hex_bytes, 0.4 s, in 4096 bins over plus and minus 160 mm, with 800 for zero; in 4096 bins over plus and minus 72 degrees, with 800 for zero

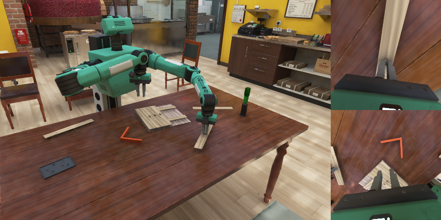R -132 475 1144, 0 100 1, -98 0 17, 22. L 243 701 1107, 0 100 0, 92 0 -39, 7. Base. Camera 747, 0 45 89, 100 -1 0

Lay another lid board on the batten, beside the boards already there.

7FB7FE7FF800800800CD98BF4DB6568047FFABAFFF800800800
